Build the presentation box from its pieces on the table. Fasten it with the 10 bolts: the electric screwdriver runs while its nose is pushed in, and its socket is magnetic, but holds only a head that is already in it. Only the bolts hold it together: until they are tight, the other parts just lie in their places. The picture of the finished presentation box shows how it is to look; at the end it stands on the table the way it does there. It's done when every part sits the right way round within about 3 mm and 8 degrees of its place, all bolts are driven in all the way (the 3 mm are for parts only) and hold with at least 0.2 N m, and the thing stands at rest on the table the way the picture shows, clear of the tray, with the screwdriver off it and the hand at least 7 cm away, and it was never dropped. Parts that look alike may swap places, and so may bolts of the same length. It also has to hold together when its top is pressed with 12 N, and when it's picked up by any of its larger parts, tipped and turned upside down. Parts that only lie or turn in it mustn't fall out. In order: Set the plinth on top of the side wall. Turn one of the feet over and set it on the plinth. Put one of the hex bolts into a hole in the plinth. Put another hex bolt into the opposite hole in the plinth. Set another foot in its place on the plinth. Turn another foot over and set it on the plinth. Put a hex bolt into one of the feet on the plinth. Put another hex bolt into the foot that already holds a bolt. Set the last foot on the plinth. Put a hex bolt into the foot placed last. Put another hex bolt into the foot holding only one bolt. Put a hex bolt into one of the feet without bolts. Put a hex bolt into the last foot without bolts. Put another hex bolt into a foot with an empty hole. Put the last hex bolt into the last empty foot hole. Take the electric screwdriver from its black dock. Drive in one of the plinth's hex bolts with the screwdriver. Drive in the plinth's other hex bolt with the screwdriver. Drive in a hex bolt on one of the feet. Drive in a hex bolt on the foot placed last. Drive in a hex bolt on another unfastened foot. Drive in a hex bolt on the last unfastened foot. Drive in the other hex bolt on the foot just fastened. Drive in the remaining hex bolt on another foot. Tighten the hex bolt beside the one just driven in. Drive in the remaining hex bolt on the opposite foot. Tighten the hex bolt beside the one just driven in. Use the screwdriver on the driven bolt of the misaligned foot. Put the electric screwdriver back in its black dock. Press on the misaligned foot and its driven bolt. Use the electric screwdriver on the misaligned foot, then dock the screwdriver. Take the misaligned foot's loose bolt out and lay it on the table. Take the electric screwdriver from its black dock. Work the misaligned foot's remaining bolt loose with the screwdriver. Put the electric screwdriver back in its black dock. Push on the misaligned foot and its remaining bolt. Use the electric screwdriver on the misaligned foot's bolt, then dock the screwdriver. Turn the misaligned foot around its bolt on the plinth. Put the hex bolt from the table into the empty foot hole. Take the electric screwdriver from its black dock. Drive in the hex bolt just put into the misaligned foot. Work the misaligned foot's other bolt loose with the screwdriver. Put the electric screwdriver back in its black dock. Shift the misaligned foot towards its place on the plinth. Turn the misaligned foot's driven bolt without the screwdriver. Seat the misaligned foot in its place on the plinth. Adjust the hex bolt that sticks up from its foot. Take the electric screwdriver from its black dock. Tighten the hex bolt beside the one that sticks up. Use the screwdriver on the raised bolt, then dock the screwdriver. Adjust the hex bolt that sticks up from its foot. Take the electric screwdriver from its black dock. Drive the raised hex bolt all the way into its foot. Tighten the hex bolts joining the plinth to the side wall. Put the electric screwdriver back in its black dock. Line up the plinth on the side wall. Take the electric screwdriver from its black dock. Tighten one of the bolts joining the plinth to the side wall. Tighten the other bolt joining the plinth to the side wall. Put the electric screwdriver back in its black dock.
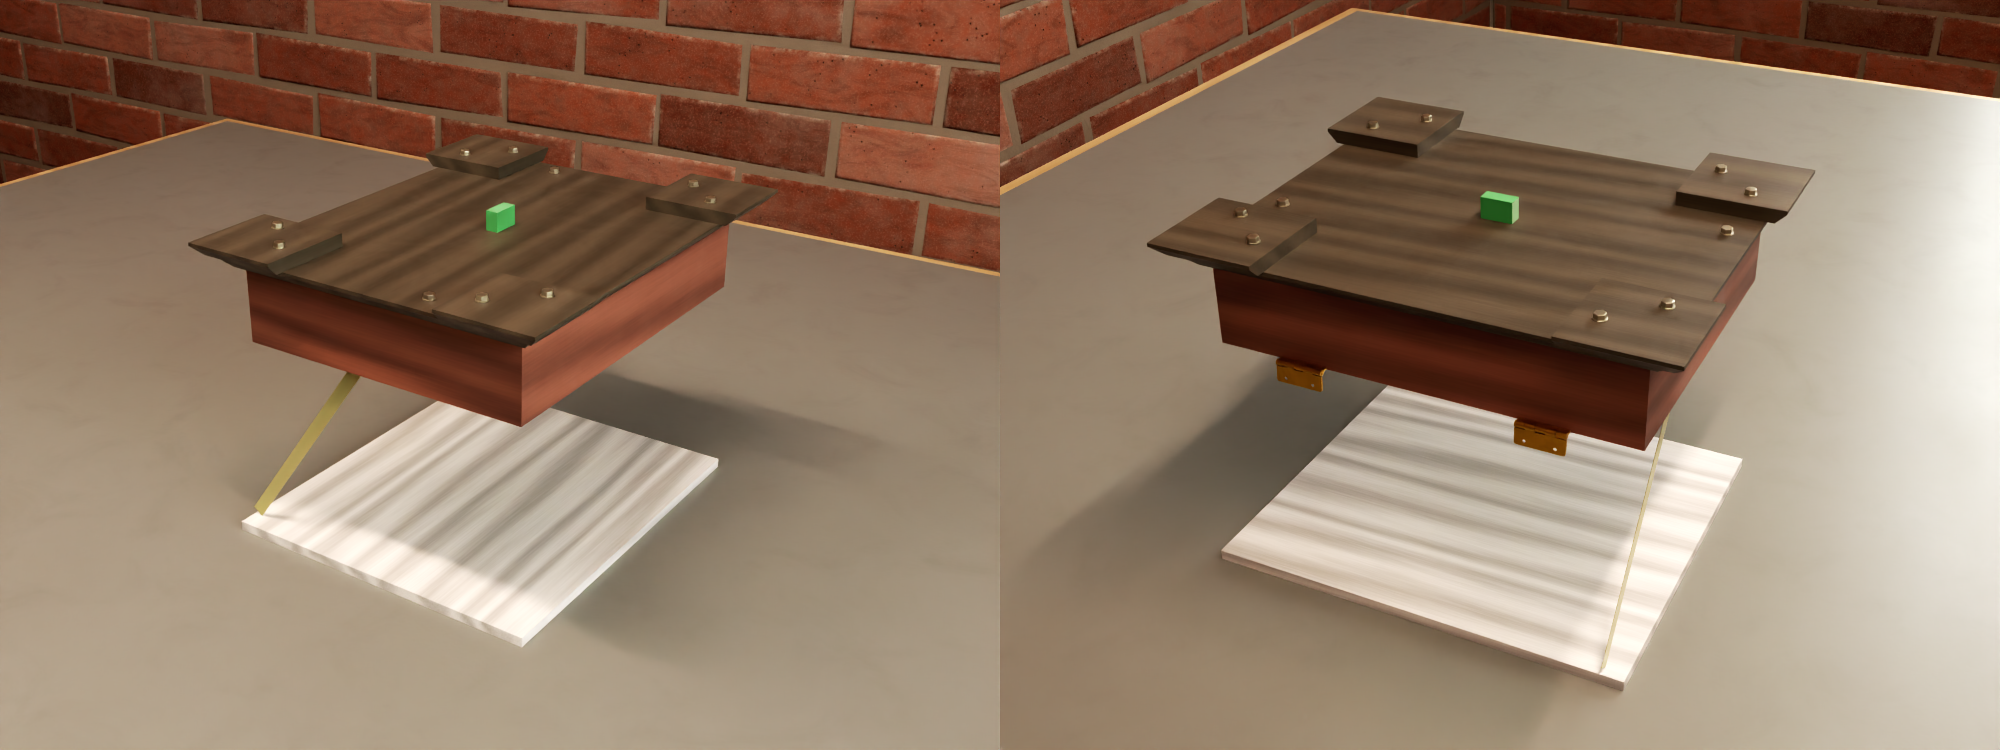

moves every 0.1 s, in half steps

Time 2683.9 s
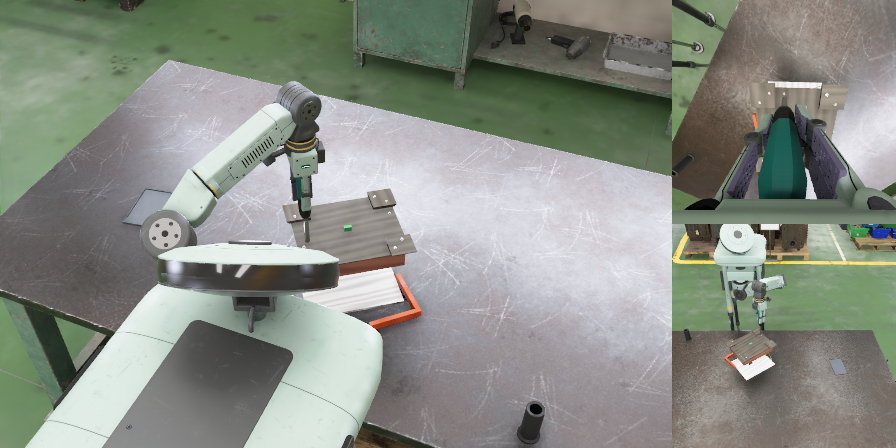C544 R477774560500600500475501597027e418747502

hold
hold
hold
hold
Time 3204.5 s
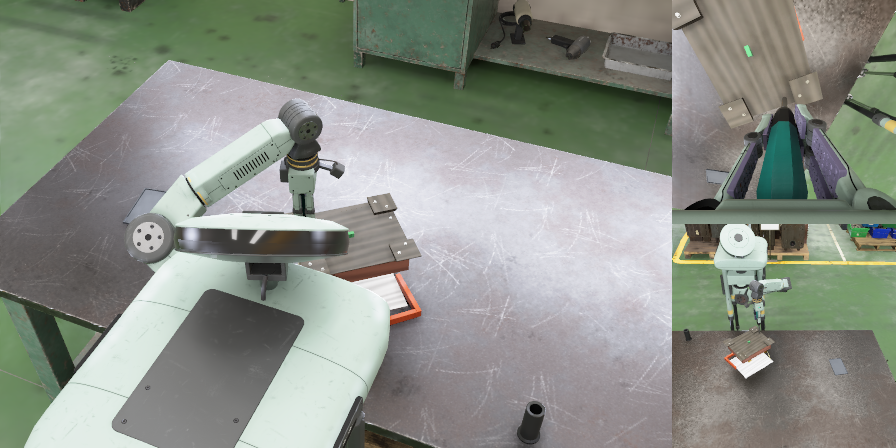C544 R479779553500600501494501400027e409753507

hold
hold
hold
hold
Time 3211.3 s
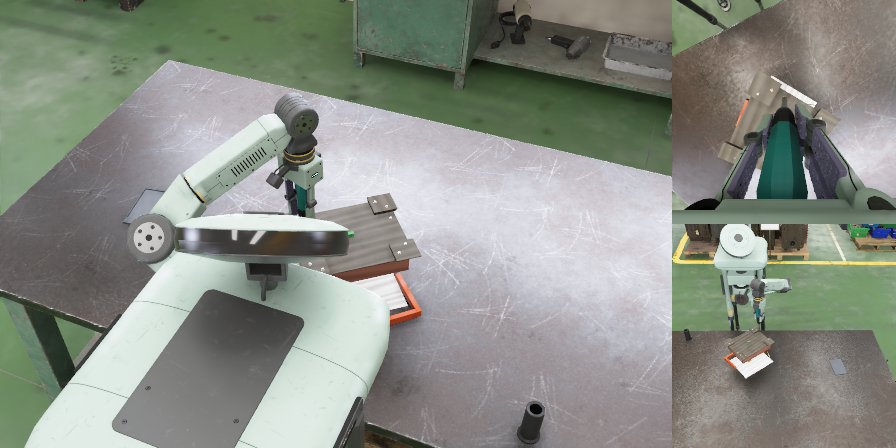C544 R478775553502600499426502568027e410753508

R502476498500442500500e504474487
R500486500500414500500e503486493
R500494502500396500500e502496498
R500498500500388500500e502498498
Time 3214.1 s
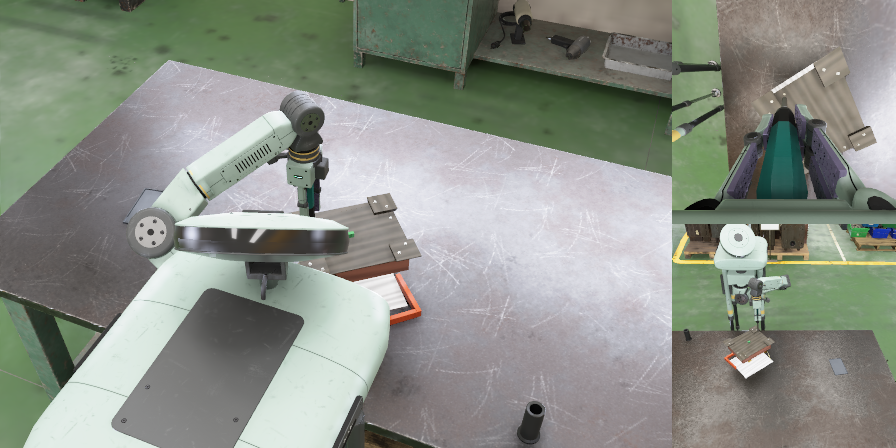C544 R480774552500600500527500596027e411748506

hold
R502498500500500500500
hold
R500498498
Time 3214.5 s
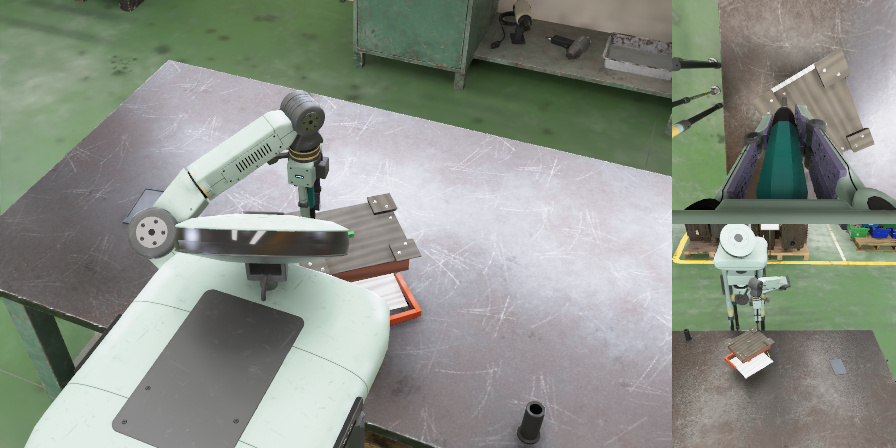C544 R480774552500600499525501597027e411749506

hold
hold
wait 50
R498500500
R496502501
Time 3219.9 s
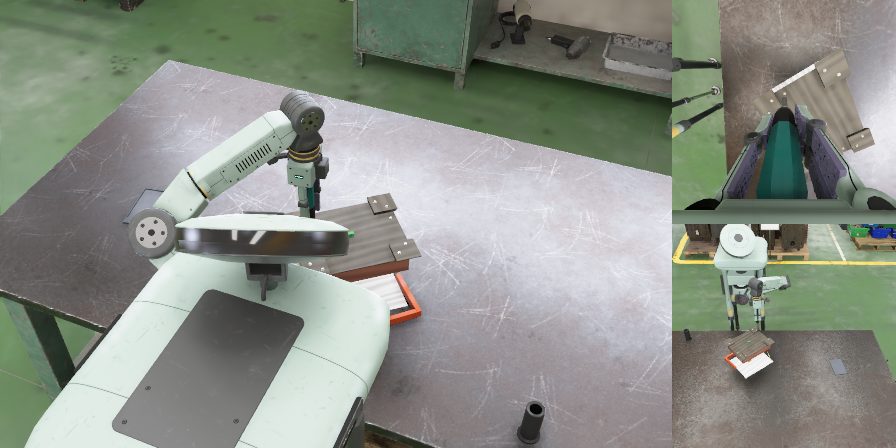C544 R480774552500600499525501597027e411749506

R494506503
R492510503
R490512504498500498500
R492510501
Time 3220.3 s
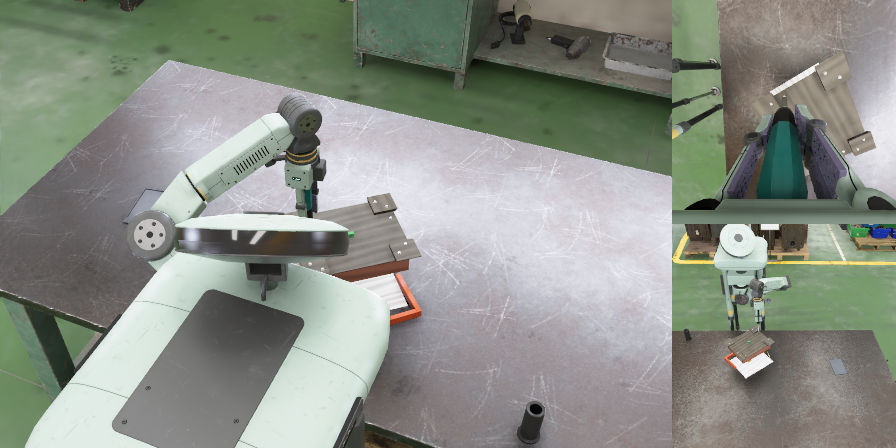C544 R478776553501600499525501597027e410750506

R494508501
R498506500
R500504502
R500502500
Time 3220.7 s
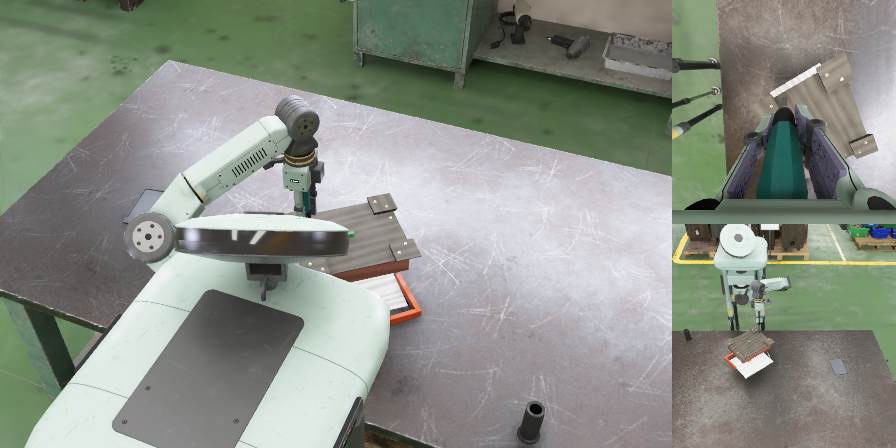C544 R477778553501600498525502597027e409751506

R500502500
hold
R500502500
hold
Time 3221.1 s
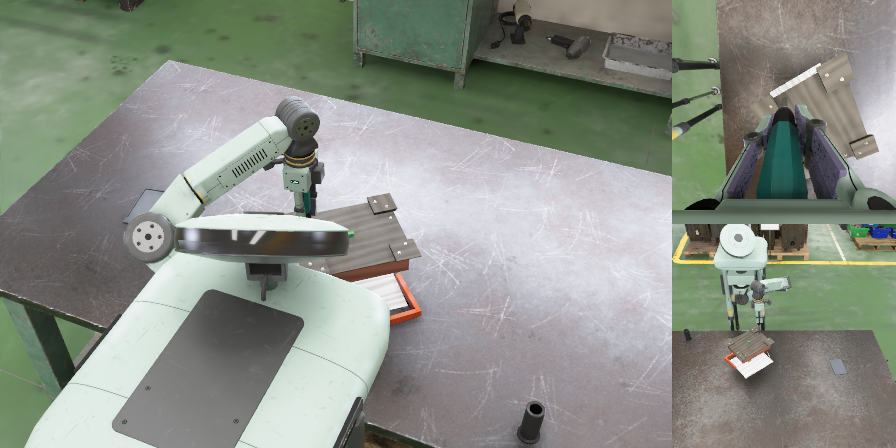C544 R477778553501600498525502597027e409752506

hold
hold
hold
hold
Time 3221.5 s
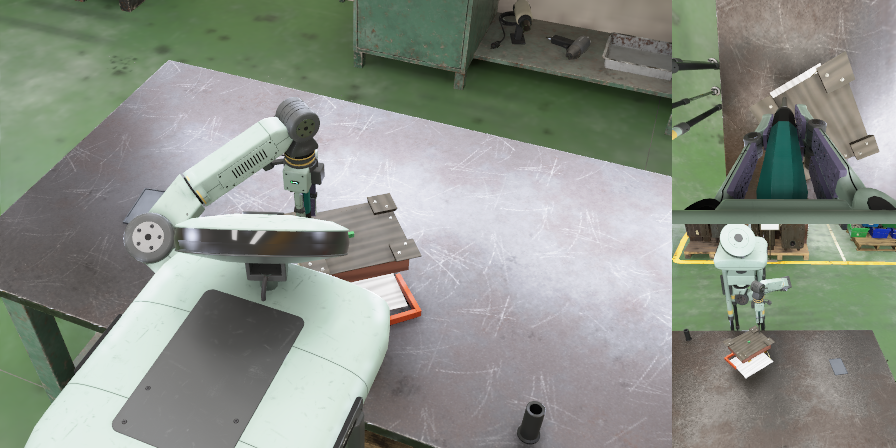C544 R477779553501600498525502597027e409752506

hold
hold
hold
R500500500
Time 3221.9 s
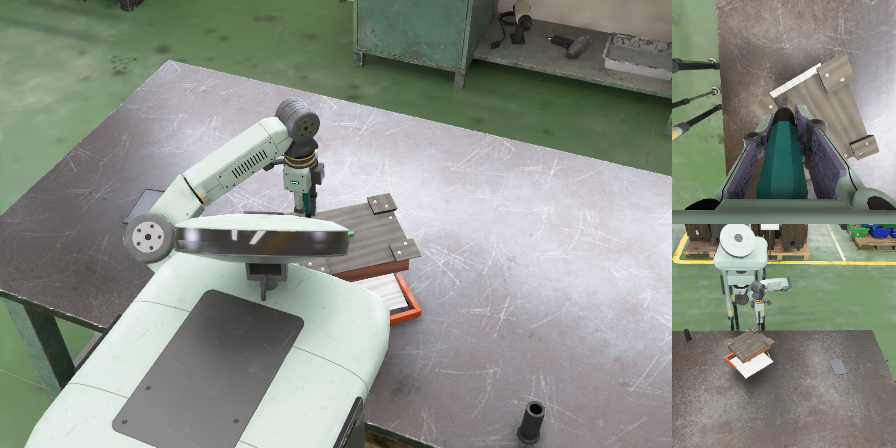C544 R477779553501600498525501597027e409752506

hold
hold
hold
hold
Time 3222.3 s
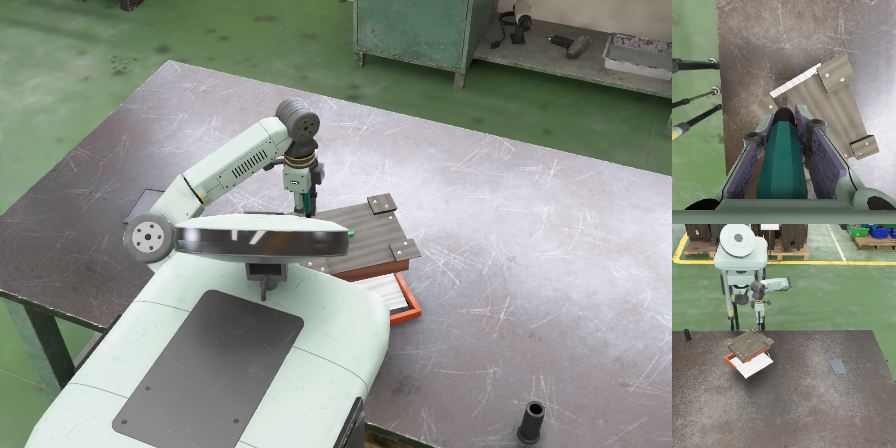C544 R477779553501600498525502597027e409752506

hold
hold
hold
hold
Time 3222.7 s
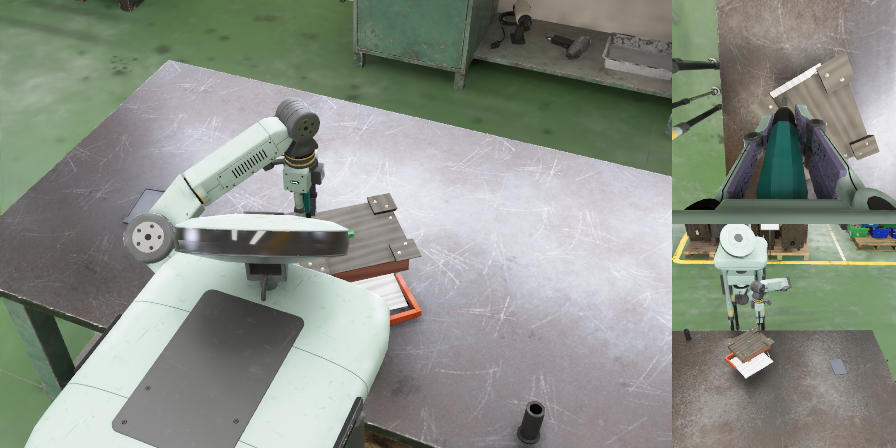C544 R477779553501600498525501597027e409752506

hold
hold
R500498500500504500500
R500498500500538500500e500498500
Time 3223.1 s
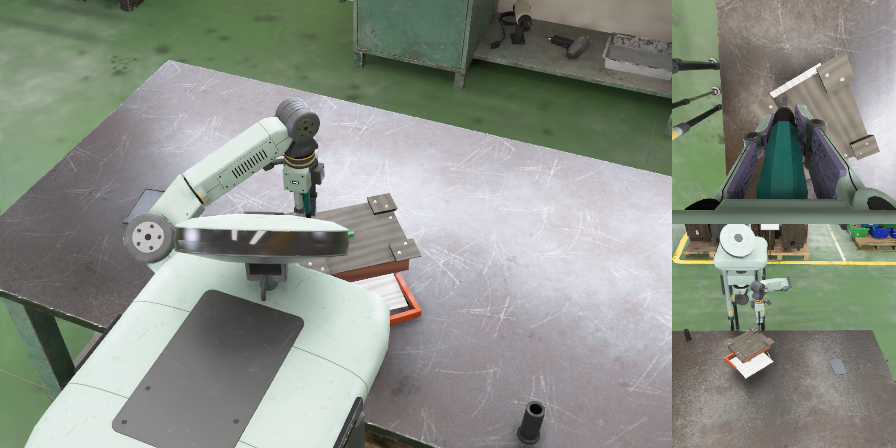C544 R477779553501600498526501597027e409752506

R500498502500580500500e501506508
R502496502500604500500e501504508
R502496502500610500500e503498504
R502496500500608500500e502492498
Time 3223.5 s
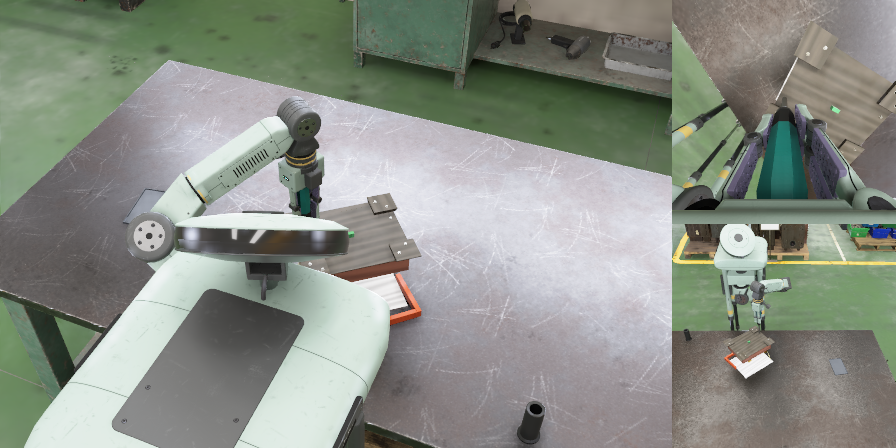C544 R478779554500600498573501568027e410752507

R502496500500608500500e502496498
R502498500500610500500e502496498
R502496500500612500500e502500502
R502498500500610500500e501502504
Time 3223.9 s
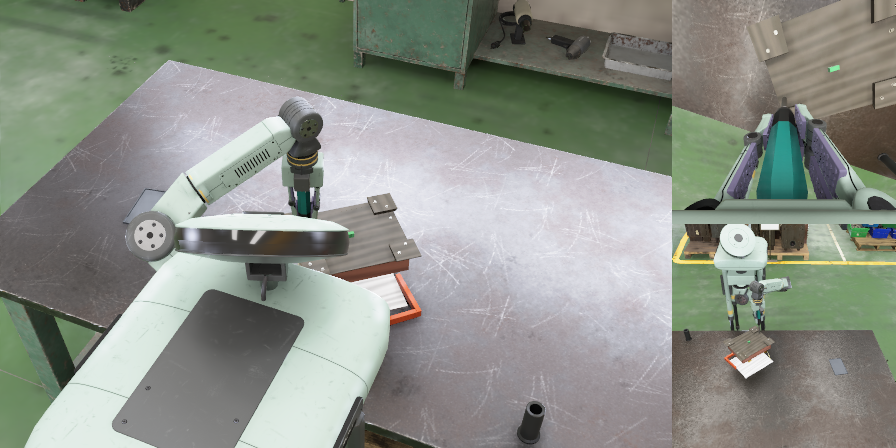C544 R478779554499600499599501488027e410752507

R502498500500612500500e500500502
R502498498500612500500e499492494
R502498498500610500500e498502500
R502498498500610500500e498506502
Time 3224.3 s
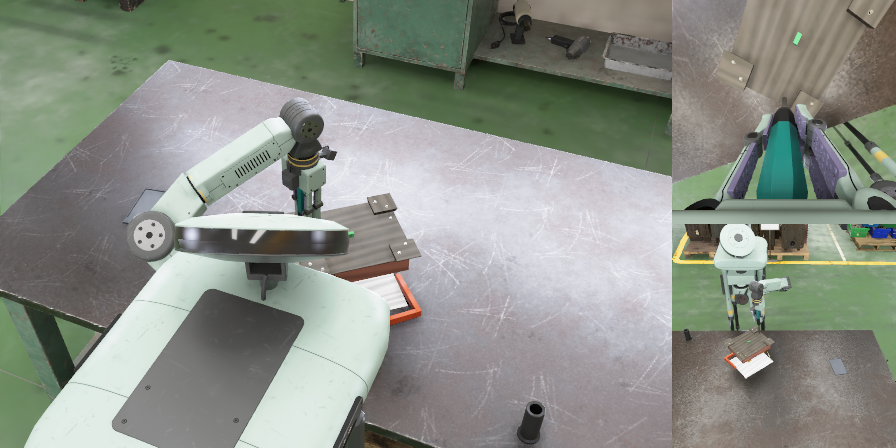C544 R479779553499600500562501421027e410752507

R500496498500610500500e500500498
R500496498500612500500e499496492
R499498496500610500500e497498496
R500496498500610500500e497498496
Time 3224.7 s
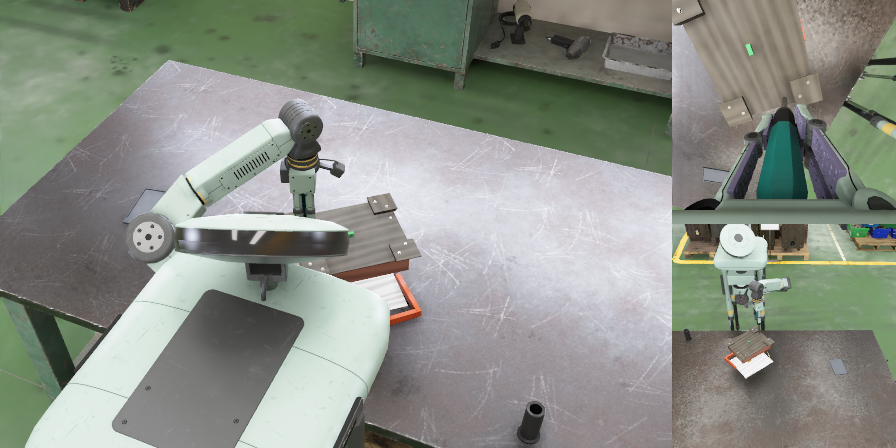C544 R479779553500600501488501401027e409752506

R500496498500610500500e498502500
R500496498500610500500e498506502
R500498498500610500500e498504500
R498498498500610500500e499496494
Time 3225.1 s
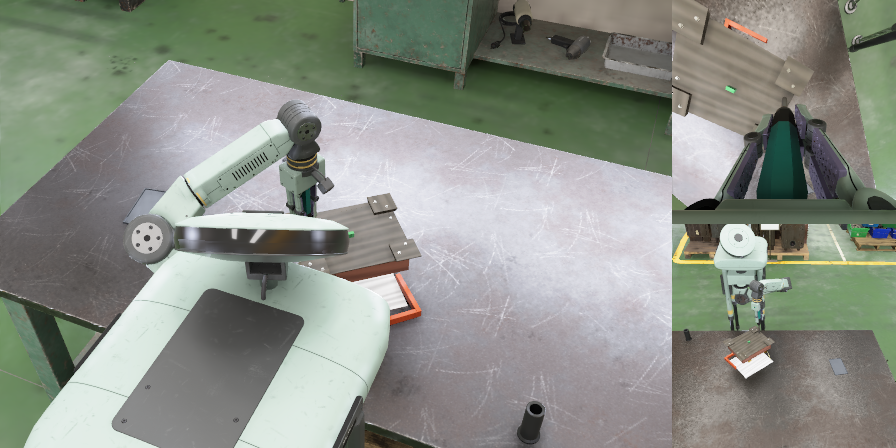C544 R478779552501600501428501431027e409753506

R498498498500612500500e499496494
R498498498500610500500e500500498
R498496500500606500500e500498498
R498496500500570500500e500496498
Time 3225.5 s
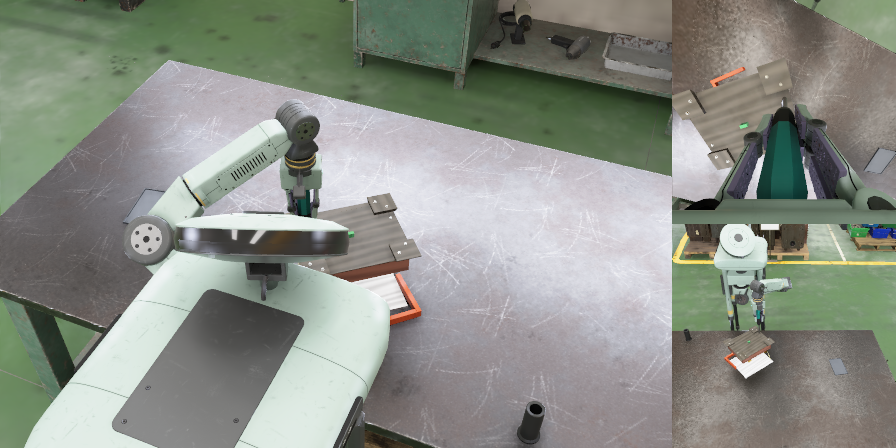C544 R478779552502600500401502510027e408753506

R500496500500532500500
hold
hold
hold
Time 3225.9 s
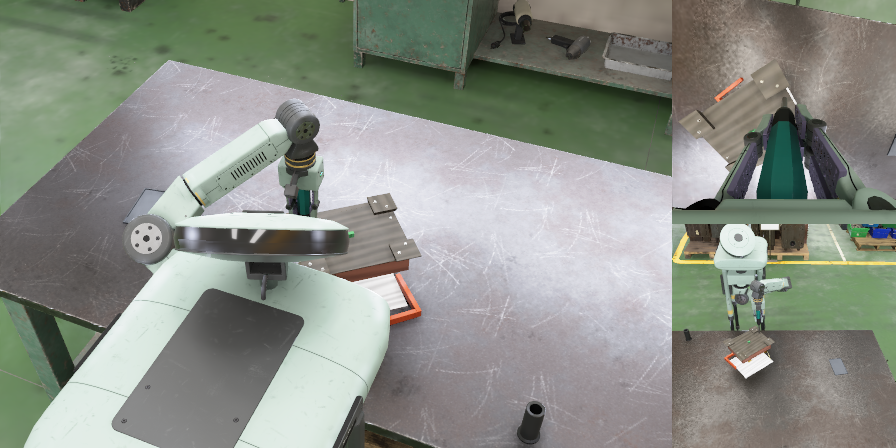C544 R478779552502600500403502524027e408753506

hold
hold
hold
hold
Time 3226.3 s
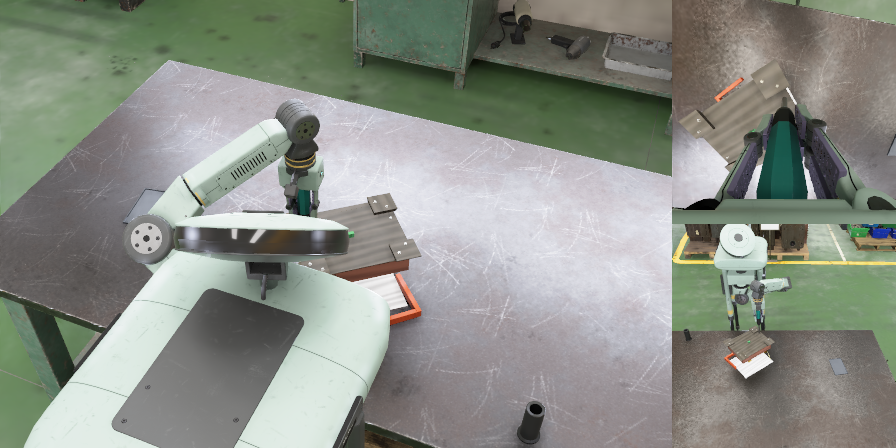C544 R478779552502600500403502524027e408753506

R500494500
R500490500
R500488498
R500490498
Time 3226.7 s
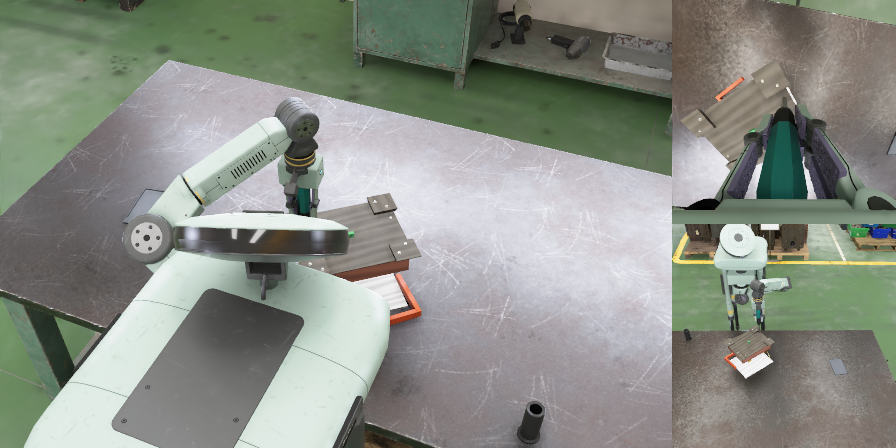C544 R478777552502600500403502524027e409752506

hold
hold
hold
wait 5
R500496500
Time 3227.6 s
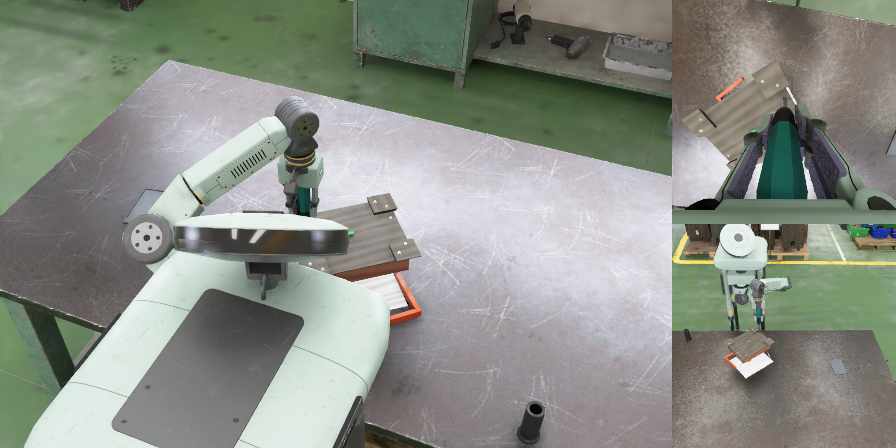C544 R478777552502600500403502524027e409752506

R500492500
R500484500500496500500
R500478500500480500500e506488497
R500476500500458500500e506490499
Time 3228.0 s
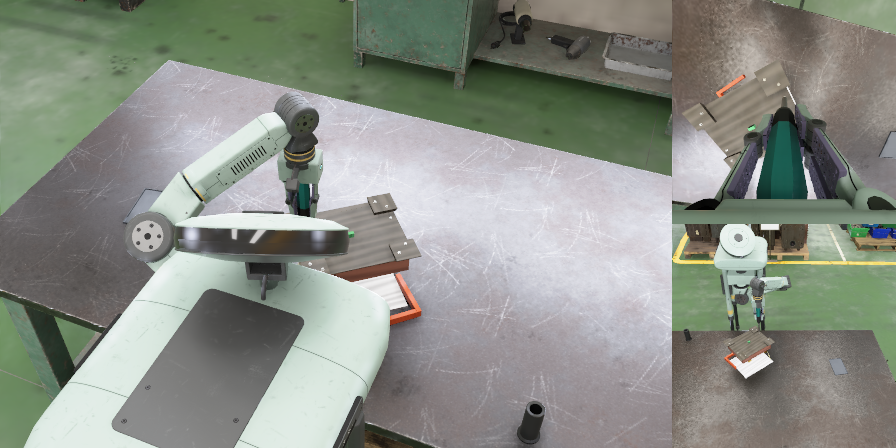C544 R478774552502600500401502515027e409751505

R500484500500430500500e505496503
R500490500500408502500e503498504
R500496500500396502500e503500504
R502498500500392500500e502498502
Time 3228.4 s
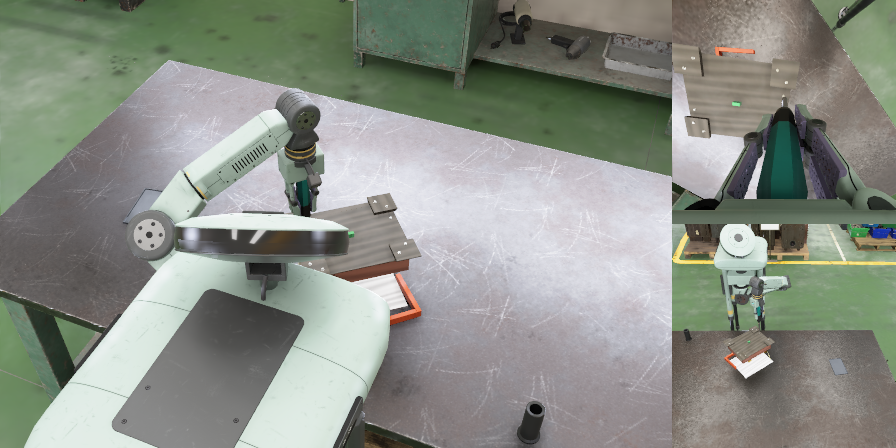C544 R478772552500600501412501452027e410750506

R502498500500390500500e500498500
R502498498500388500500e502498500
R502498498500390500500e502500502
R502498498500390500500e502498502
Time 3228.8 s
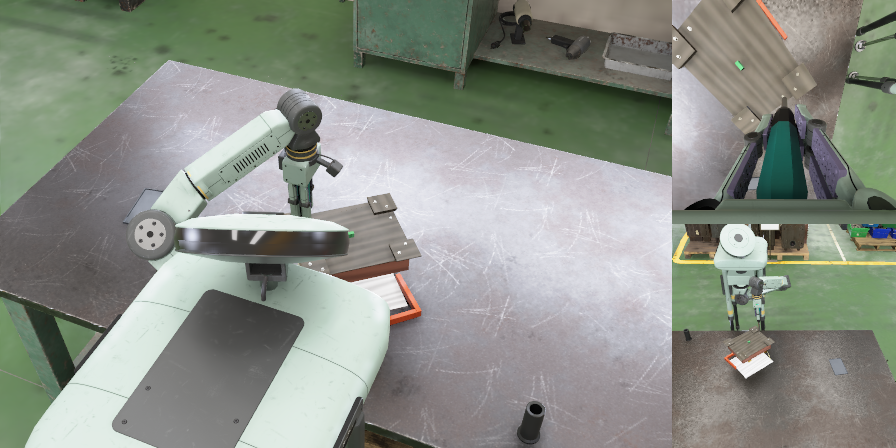C544 R478772552500600500472500404027e411750506

R502498500500390500500e501502506
R502500498500386502500e501506508
R502500500500386502500e503504506
R502498500502388502500e502500502
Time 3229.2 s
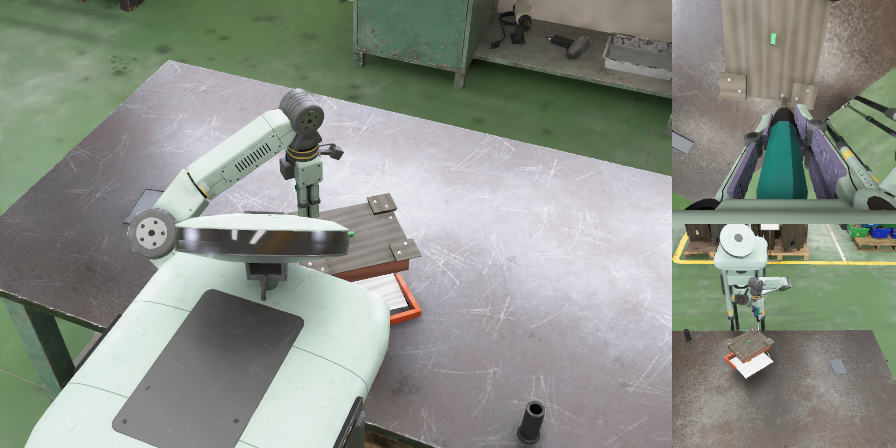C544 R479773552499600500550500413027e411750507

R502496498502386502500e502498502
R500498498502390500500e500498502
R500498498500390500500e500498502
R500500500500388500500e500500502
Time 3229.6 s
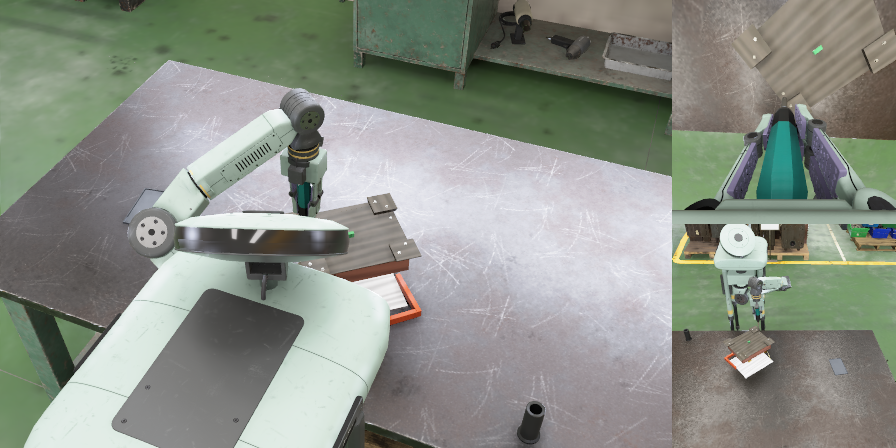C544 R479772552498600499597501474027e411750508

R502500500500390500500e502500500
R502500500502388500500e499498496
R500502498502392500500e497500494
R500504498502404498500e495498493
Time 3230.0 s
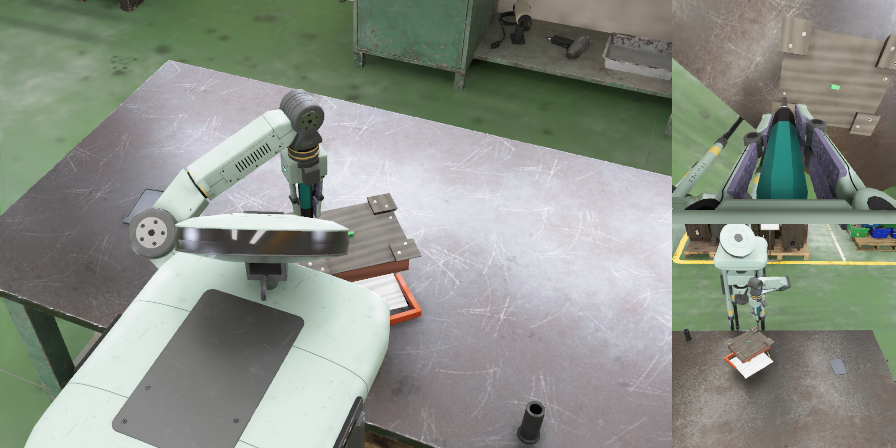C544 R479773552499600499587501549027e411750507

R500504500502428498500e494498491
R500502500502454498500e497502496
R500500500500478500500
R500500500500492500500
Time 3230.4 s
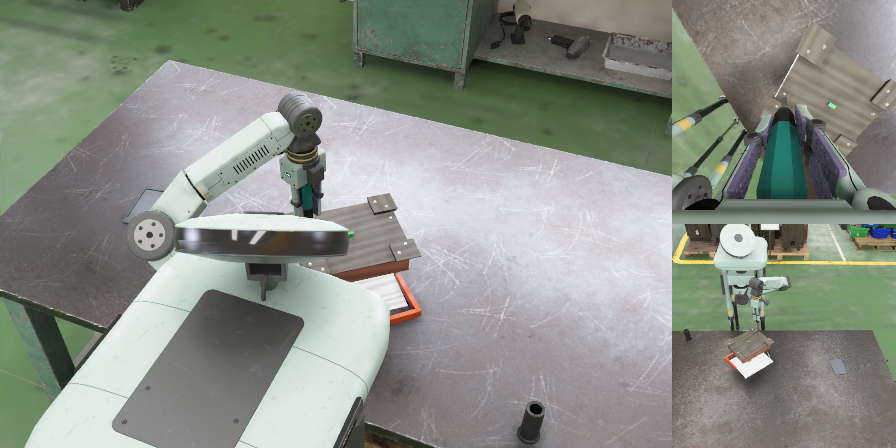C544 R479774552501600500570500571027e410750506

hold
hold
hold
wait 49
R498502502
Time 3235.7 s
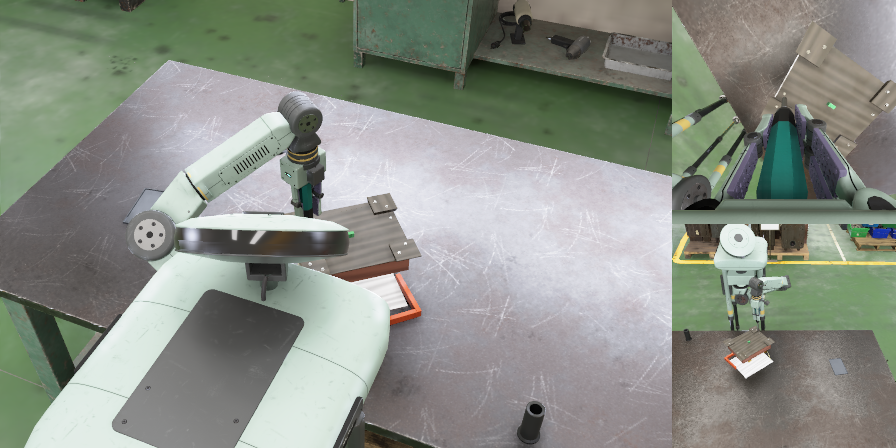C544 R479774552500600500570500572027e410750506

R497506505
R495508507498500500500
R493510509
R495510507
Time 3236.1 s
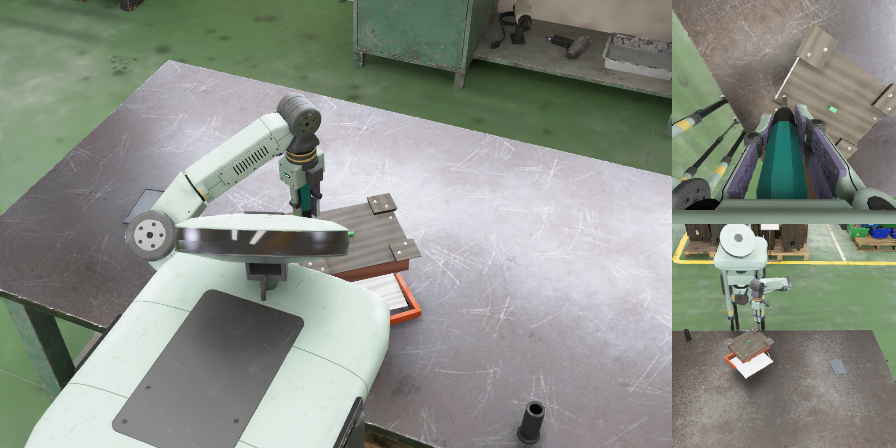C544 R478776553500600499570501572027e410751506

R497508505
R498506500
R500506500
hold
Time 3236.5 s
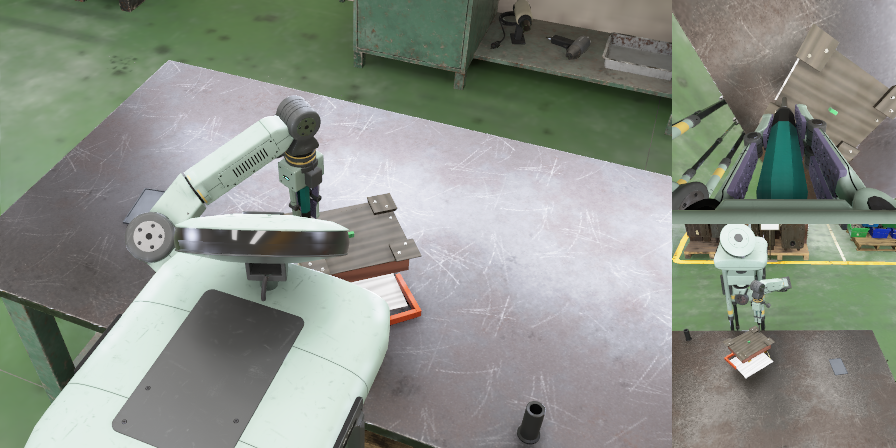C544 R478778554500600499570501572027e409752506

R500502500
hold
R500502500
hold
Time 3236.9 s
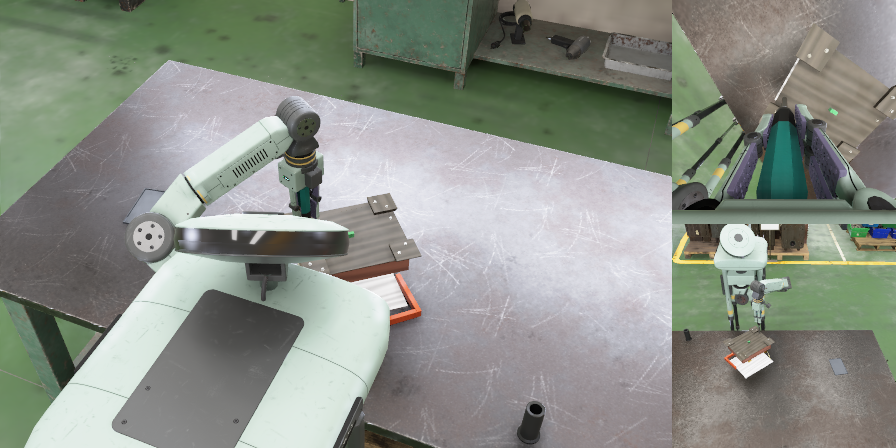C544 R478778554500600499570501572027e409752506

hold
hold
hold
hold
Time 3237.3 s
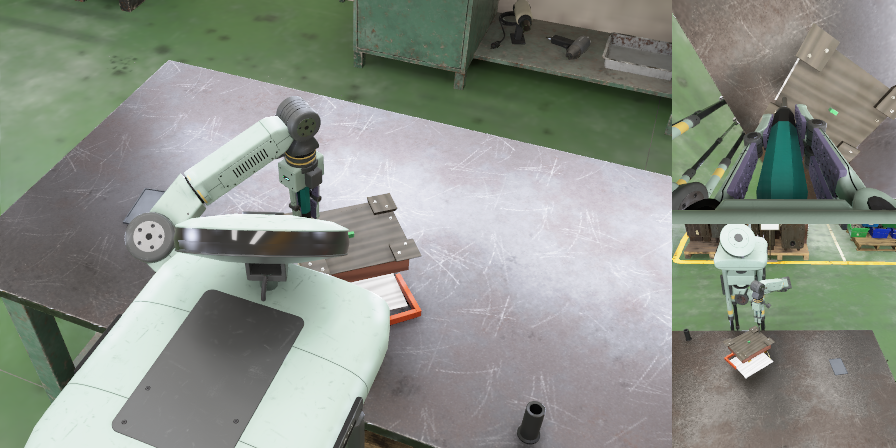C544 R478778554500600499570501572027e409752507

hold
hold
R502502500500502500500
R502502500500506500500
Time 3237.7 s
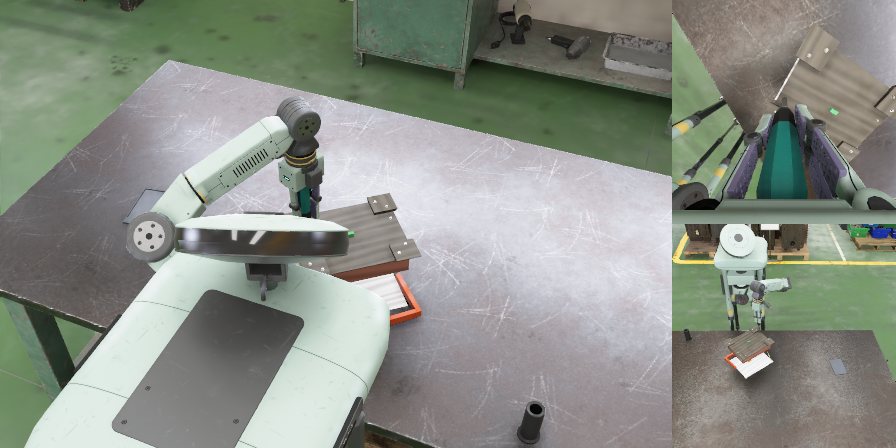C544 R478778554500600499570501571027e409752507

R502502500500510500500
R500502498500512500500e498498498
R500500498500512500500e498490490
R498498500500510498500e500486486
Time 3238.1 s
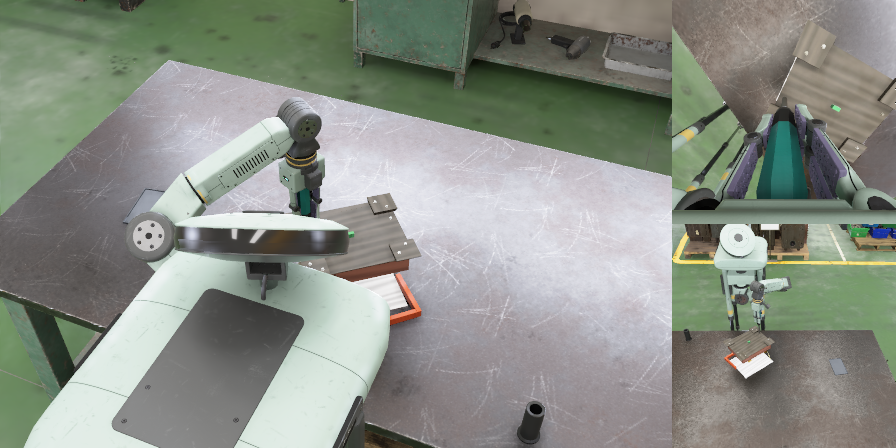C544 R478779553500600499576501565027e409752506

R498498500500510498500
R500498502500510500500
R500498502500510500500
R500498502500510500500
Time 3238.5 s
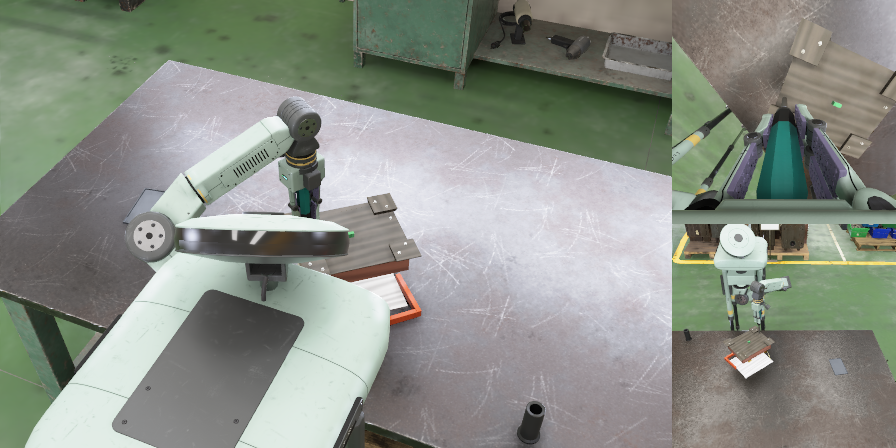C544 R478779554500600498580501560027e410751506

R500498500502510500500
R502498500502510500500
R502498500502510500500
R500498500500512500500
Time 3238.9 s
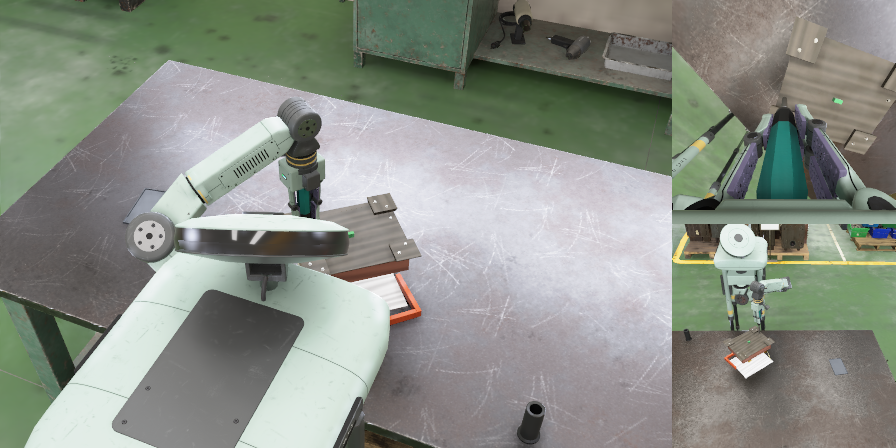C544 R478779554500600499584501554027e410752507

R500498500500512500500
R500498500500510500500
R502498500500510500500e500498500
R500498500500510500500e499490492
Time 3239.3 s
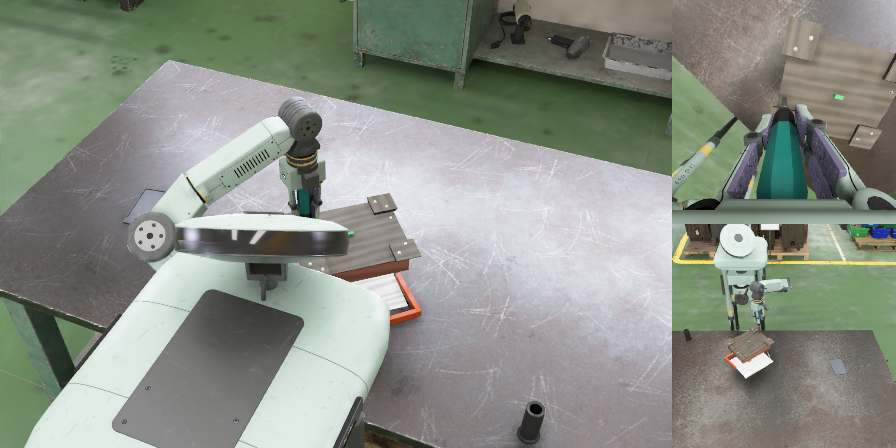C544 R478779554499600498588501547027e410753507

R500498500500510498500e498486488
R498498500500510498500e500486486
R500498500500512500500
R500498500500512500500
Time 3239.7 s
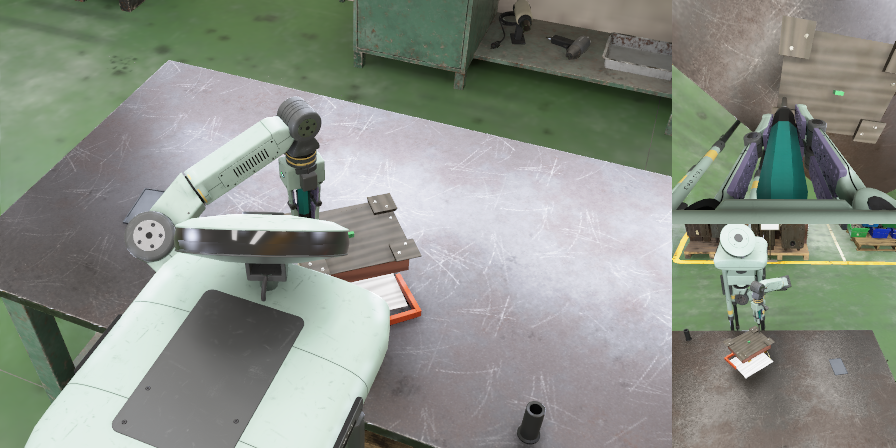C544 R478779554500600498591501541027e410750505

R500498500500510500500
R500498500500510500500
R500498500500510500500
R502498500500510500500
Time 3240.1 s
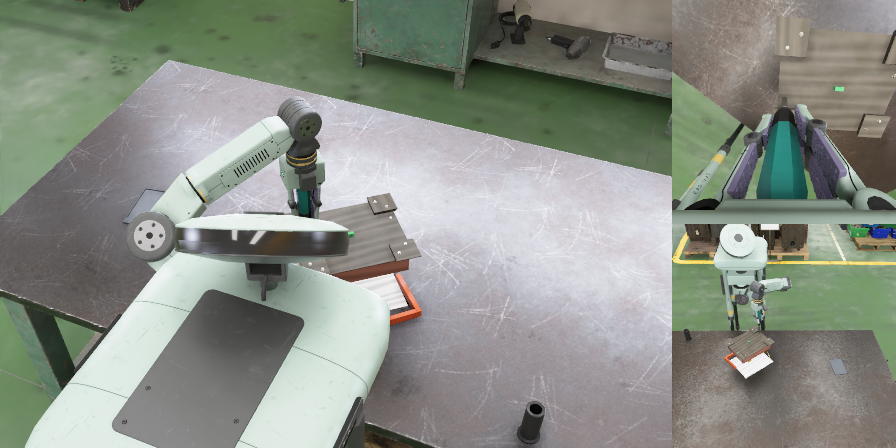C544 R478779554500600498594501534027e410751506

R502498500500510500500
R502498500500512500500
hold
hold
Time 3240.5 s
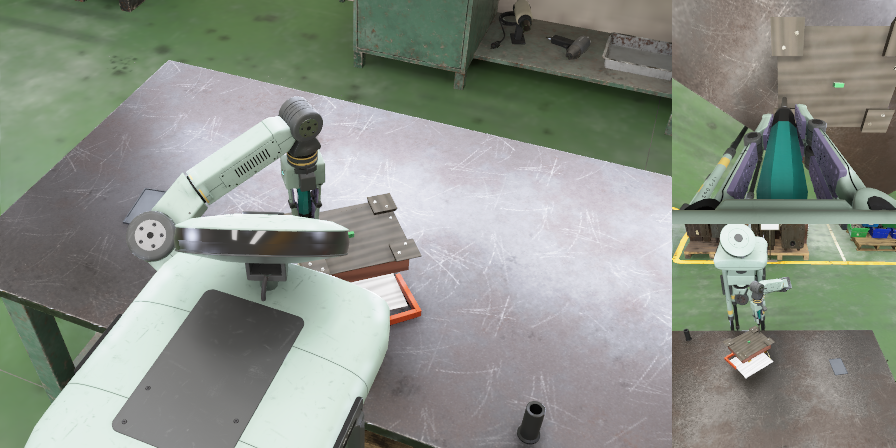C544 R478779554499600498596501528027e410752507

hold
hold
hold
hold
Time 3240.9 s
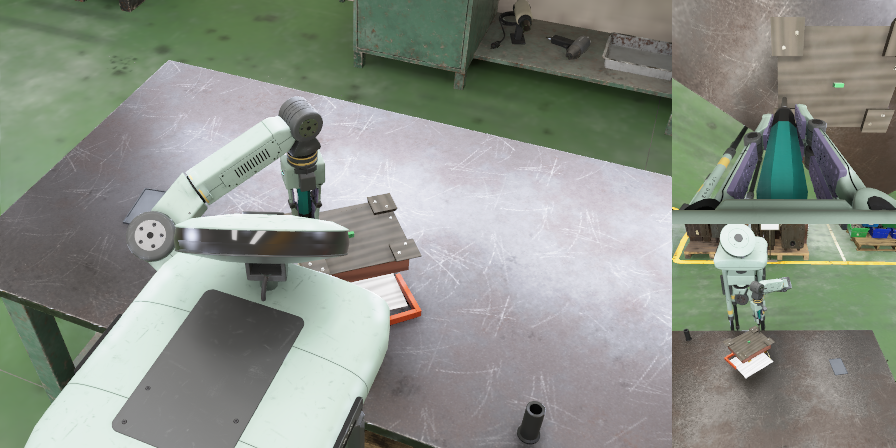C544 R478779554499600498596501528027e410752507

hold
R500500500
hold
hold
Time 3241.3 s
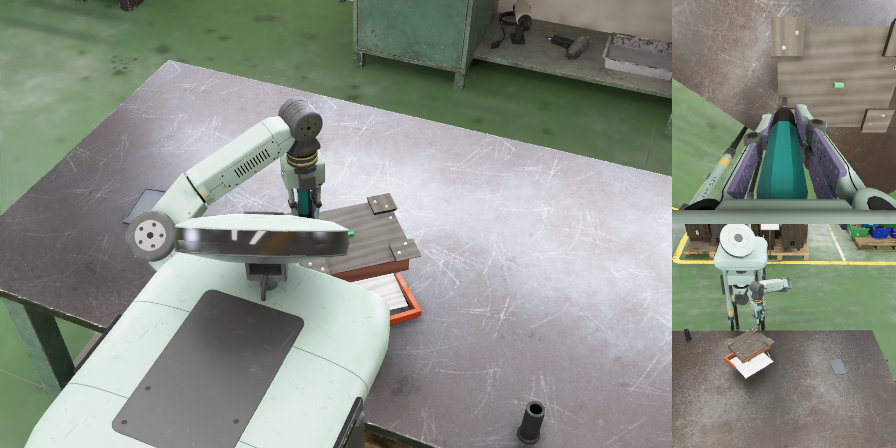C544 R478779554499600499596501528027e410752507

hold
hold
hold
hold
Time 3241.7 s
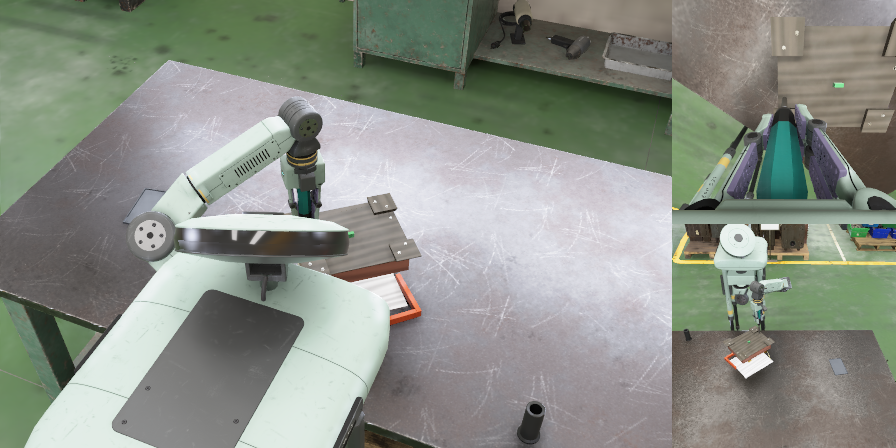C544 R478779554499600498596501528027e410752507

hold
hold
hold
R500498500500502500500
